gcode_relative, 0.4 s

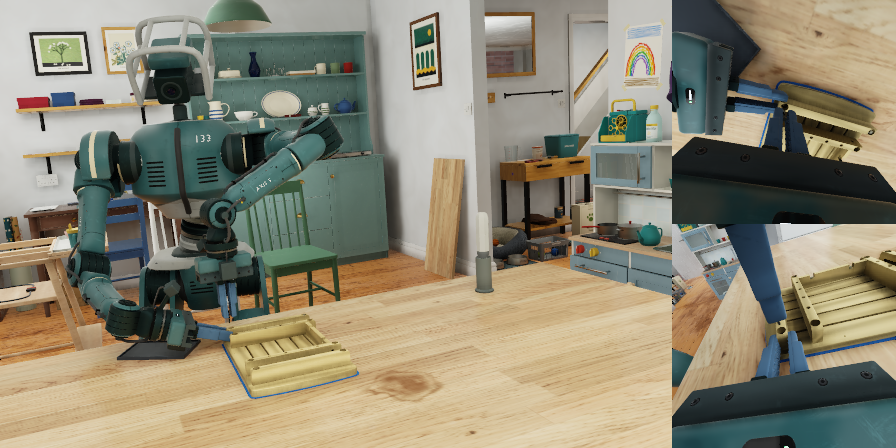R 468 96 30, -19 92 -33, 98 21 0, 13. L 465 108 79, 0 0 -100, -31 95 0, 6. Base. Camera 1702 215 447, -98 11 -16, 12 99 -8

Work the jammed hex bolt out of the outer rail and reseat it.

T1 G91 G1 X-0.4 Y-0.2 Z0.1 A0.1 B0.1 C0.2 S27.7
T2 G91 G1 X0.0 Y0.0 Z0.0 A0.0 B0.0 C0.0 S0.0
